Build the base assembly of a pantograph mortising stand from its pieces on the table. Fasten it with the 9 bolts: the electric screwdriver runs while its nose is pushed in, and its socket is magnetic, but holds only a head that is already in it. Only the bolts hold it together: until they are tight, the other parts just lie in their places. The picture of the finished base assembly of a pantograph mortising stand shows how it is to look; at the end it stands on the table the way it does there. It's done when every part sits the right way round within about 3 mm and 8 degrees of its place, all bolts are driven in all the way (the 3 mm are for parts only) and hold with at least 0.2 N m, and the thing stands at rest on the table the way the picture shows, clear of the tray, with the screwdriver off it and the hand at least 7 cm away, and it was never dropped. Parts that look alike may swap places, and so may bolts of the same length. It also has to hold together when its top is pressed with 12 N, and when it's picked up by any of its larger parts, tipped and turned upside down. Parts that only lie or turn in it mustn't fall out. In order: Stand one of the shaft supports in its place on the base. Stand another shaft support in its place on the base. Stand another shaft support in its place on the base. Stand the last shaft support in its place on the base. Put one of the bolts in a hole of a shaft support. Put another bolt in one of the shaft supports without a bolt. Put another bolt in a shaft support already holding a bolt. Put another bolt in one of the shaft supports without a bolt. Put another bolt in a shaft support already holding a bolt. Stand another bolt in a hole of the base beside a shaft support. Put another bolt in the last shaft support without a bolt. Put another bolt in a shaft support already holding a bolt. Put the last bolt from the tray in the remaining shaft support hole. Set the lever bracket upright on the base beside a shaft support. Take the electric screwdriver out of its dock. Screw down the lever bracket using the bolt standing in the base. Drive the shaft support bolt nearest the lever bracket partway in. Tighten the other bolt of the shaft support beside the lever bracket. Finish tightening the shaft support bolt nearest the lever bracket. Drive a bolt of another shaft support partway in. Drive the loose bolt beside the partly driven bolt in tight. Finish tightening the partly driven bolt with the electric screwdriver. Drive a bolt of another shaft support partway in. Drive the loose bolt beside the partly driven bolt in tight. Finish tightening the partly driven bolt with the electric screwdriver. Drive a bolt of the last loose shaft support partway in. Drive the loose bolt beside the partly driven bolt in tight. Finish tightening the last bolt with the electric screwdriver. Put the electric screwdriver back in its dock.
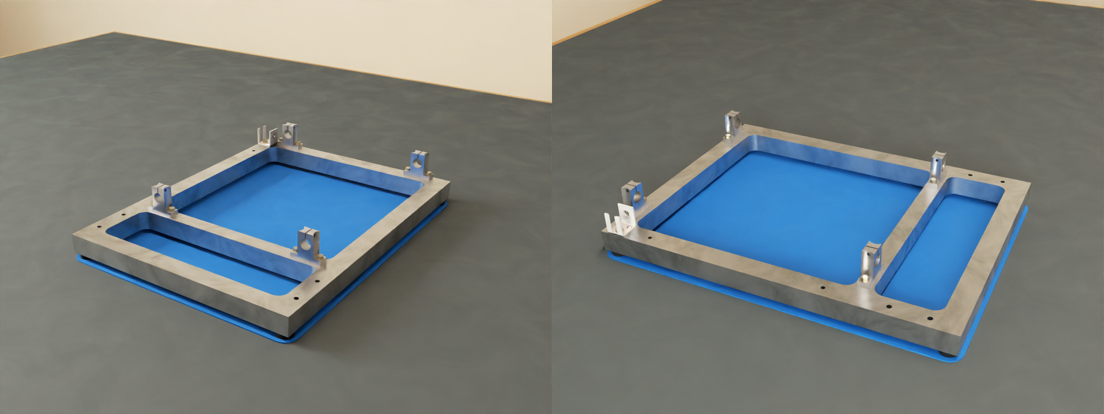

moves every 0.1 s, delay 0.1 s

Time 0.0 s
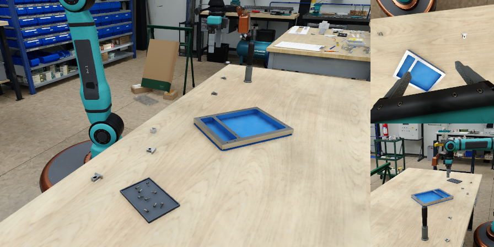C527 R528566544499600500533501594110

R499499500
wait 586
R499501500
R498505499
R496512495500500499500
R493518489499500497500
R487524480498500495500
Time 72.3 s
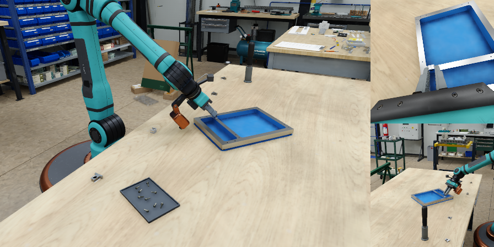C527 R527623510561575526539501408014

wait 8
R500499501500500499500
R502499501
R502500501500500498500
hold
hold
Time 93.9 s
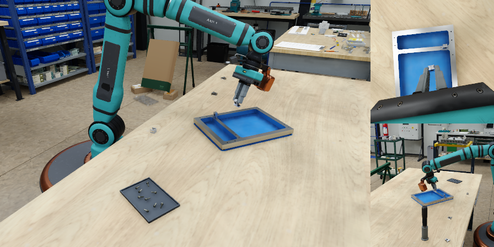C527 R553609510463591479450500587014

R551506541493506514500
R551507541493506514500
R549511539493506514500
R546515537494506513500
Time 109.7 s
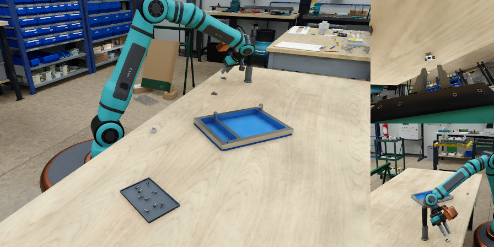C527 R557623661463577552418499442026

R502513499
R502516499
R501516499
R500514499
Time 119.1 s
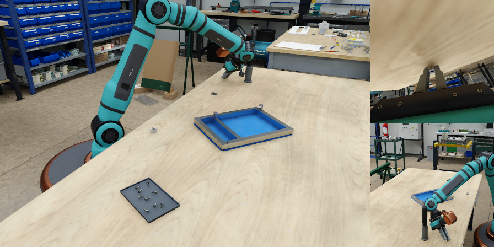C527 R557630661463577552418500443015

R490478484497513498500
R493480477496518497500
R496484471494522497500
R497487468493524497500
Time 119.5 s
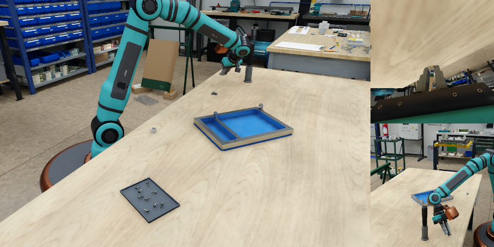C527 R554624656472580554411500455015

R497489467493524497500
R496490466493524497500
R496491466493524498500
R497491467493524498500
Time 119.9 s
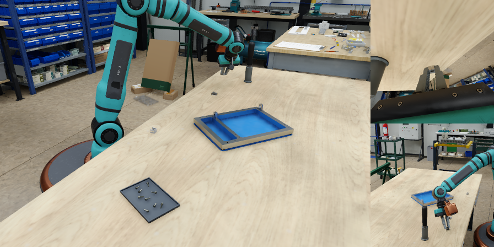C527 R553621644491585552401499484015

R497491467493524499500
R497492467492524499500
R497492467492525500500
R498493468492525501500
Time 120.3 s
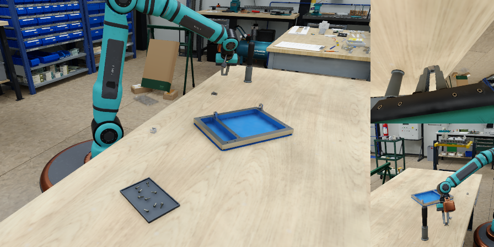C527 R553618633505589545401500511015

R498494468493525501500
R498495468493524502500
R497495467493524502500
R497494467493524502500
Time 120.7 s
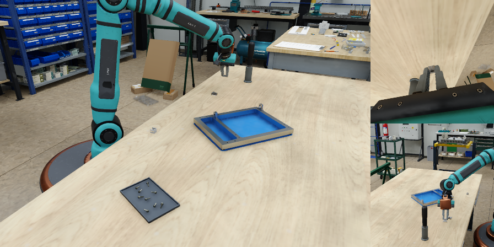C527 R552617623514592536408499538015

R497494466493524503500
R498495467493524504500
R497495467493524504500
R497495467494524504500
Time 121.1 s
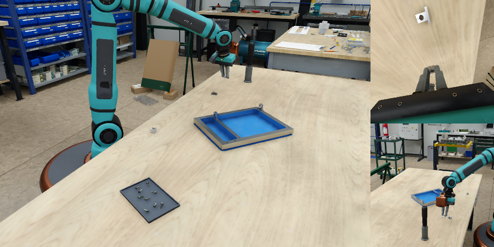C527 R552616612518595524421499562015

R496495467494525504500
R496495467495525505500
R497496467495525506500
R498496467495524506500
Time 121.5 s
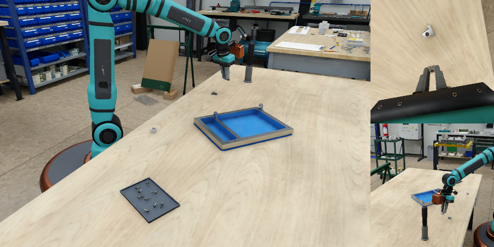C527 R551615602518597513441500581015

R499496467496524506500
R499496468496524506500
R498497467497524507500
R498497467497524507500
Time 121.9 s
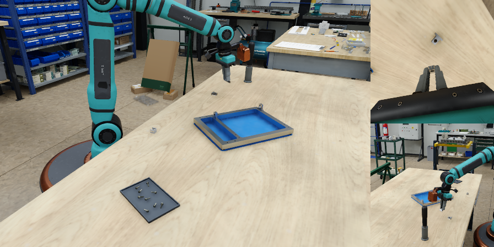C527 R551614593514599506462500593015

R498498467498524507500
R498497467498524507500
R498497467498524507500
R498497467499524507500
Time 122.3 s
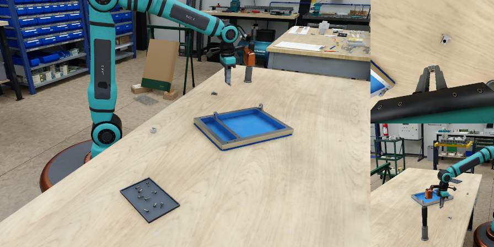C527 R550613581506600500492500600015

R498497467500524507500
R498497467500524507500
R498497467501524507500
R497497466501524507500
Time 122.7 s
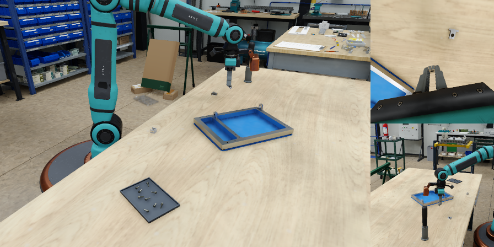C527 R550613570498600500520500598015

R497497467502524507500
R497497467502524507500
R497498467503524507500
R497498466503524507500
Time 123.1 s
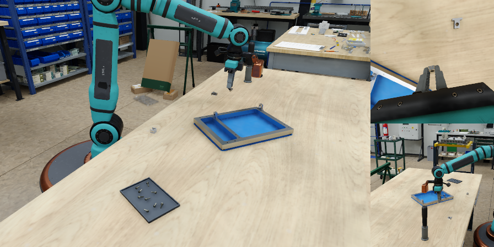C527 R549612559491599504546500589015

R497498466504524506500
R497498467504525506500
R497498467504524505500
R498498467505524505500
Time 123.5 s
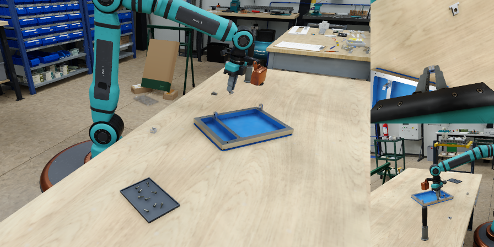C527 R548612549487598512569500573015

R498498467505524505500
R498498467505524505500
R498498467506524504500
R497498468506524504500
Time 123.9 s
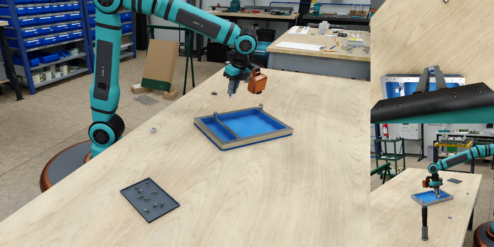C527 R548612539486597521584501554015

R497498468506524503500
R498499468506524503500
R498499467507524502500
R498500467507524501500
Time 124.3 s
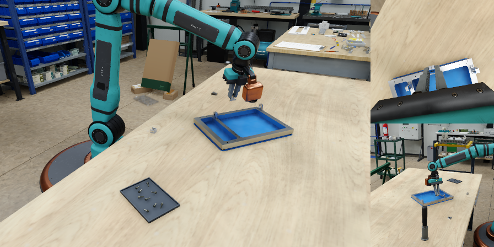C527 R547612528490594533596501526015

R497500468507524501500
R497499468507524501500
R498499468507524500500
R498499467507525500500
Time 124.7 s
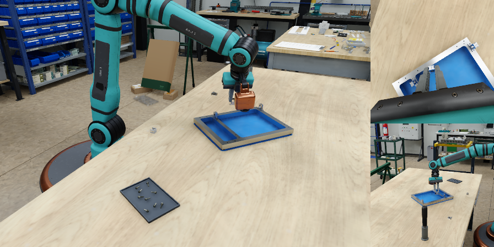C527 R547612518498591541600501503015

R498500467506525499500
R498500467506525499500
R498500468506524498500
R498500468507524497500
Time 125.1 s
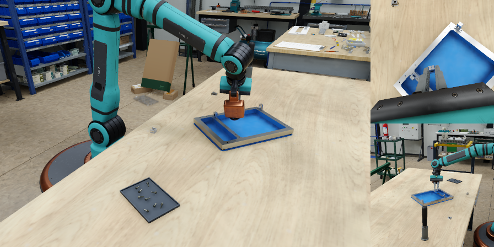C527 R546612506513588547596501472015

R498500468507524497500
R498500468506524497500
R498501468506524496500
R498501468505524496500
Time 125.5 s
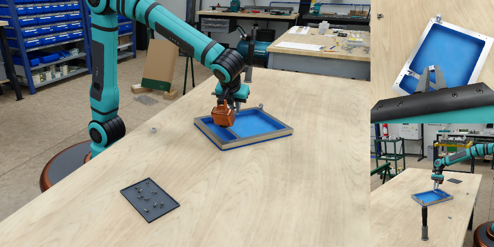C527 R546613497527584548587501450015

R498502467505525495500
R497503467505525495500
R497504467505525495500
R497504468504524494500
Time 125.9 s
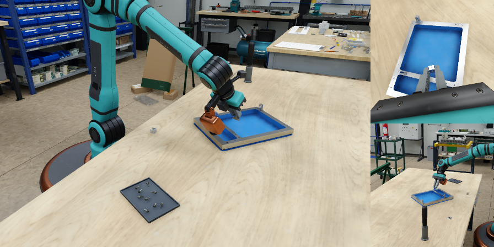C527 R545614485546578542567501426015

R497505469504524494500
R498507470503522494500
R498511475502519495500
R499514481501515496500
